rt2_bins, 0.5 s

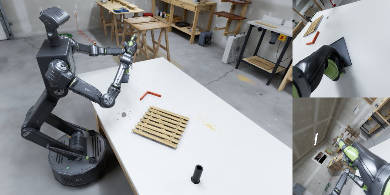R 493 108 441, -27 96 11, 96 25 15, 0, tips 66 95 79, 22 35 64, 6 32 58, -11 29 52, -27 35 68. L 486 381 8, -4 0 -100, 12 99 -1, 0, tips 17 -35 106, 19 -58 108, 6 -44 74, -10 -40 66, -21 -39 60. Base. Camera 285 -1256 942, 21 78 -59, 97 -23 4

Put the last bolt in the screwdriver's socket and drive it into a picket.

0 128 128 128 128 128 128 254 128 128 128 128 128 128 128 128 128 128 128 128 128 128 128 128 128 119 128 128 128 255 128 128 128 128 128 128 128 128 128 128 128 128 128 128 128 128 128 128
